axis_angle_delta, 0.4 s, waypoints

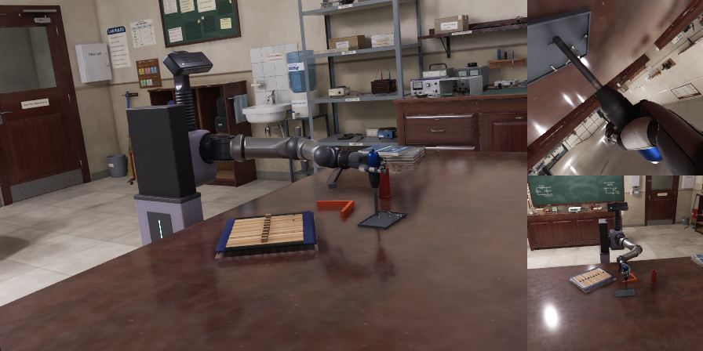R 3 -837 159, -51 -85 -12, 86 -50 -7, 0, tips 13 41 102, 18 48 103, 3 36 103, -10 43 101. Base. Camera -1496 -1586 526, 76 61 -20, 60 -79 -11

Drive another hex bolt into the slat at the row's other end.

position: 0.5 -0.1 0.7; rotation: 0.80 -0.58 0.14 0.2; thumb: 0.0 0.8 -0.3; index: -0.1 -0.6 -0.2; middle: 0.1 -0.4 -0.2; ring: 0.0 -0.1 0.0
base: 0.0 0.0 0.0
